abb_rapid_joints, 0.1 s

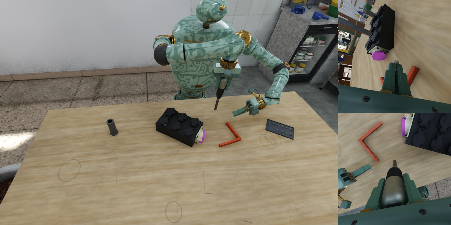R joints 120 10 -83 88 -118 125 46, 480 7 279, 1 0 -100, -16 -99 0, 34. L joints 59 57 -60 106 137 -56 53, 493 126 92, 6 -90 -44, -31 40 -86, 3. Torso joints 216. Base. Camera 1116 -328 797, -69 8 -72, 12 99 1
T_ROB_R: MoveAbsJ [120.4,9.9,-82.5,87.9,-118.2,125.2,45.9], vmax, fine, tool0;
T_ROB_R: g_MoveTo 34.1;
T_ROB_L: MoveAbsJ [58.8,56.7,-59.6,105.8,136.7,-55.6,53.4], vmax, fine, tool0;
T_ROB_L: g_MoveTo 3.0;
Set_torso [216.2];
Set_base [0.0,0.0,0.0];

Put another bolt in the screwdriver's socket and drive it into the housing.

T_ROB_R: MoveAbsJ [120.5,9.9,-82.5,87.8,-118.1,125.3,45.8], vmax, fine, tool0;
T_ROB_R: g_MoveTo 24.4;
T_ROB_L: MoveAbsJ [57.7,56.1,-61.3,106.4,140.6,-49.8,64.9], vmax, fine, tool0;
T_ROB_L: g_MoveTo 4.4;
